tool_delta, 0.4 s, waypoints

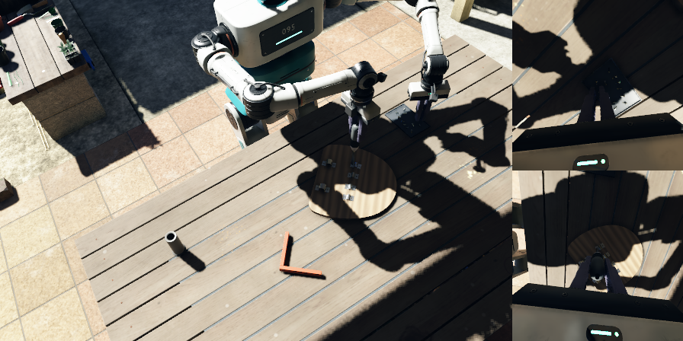R 202 1102 895, 0 100 0, 51 0 -86, 31. L 472 1249 1076, 0 100 3, -100 0 1, 10. Base. Camera 1287, -10 81 57, 99 12 0

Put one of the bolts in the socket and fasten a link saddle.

R499503500500500500490 L500501500500500500501 B500500500
